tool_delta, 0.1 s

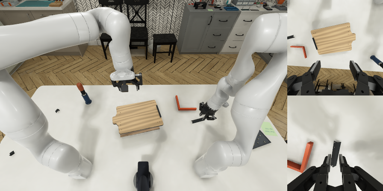R 398 756 446, -3 100 7, 42 8 -91, 22. L -71 470 432, 6 100 7, -100 6 -3, 73. Camera 1581, 0 77 63, 100 0 0

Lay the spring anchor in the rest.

R507502494507499487500 L506456533506494499495
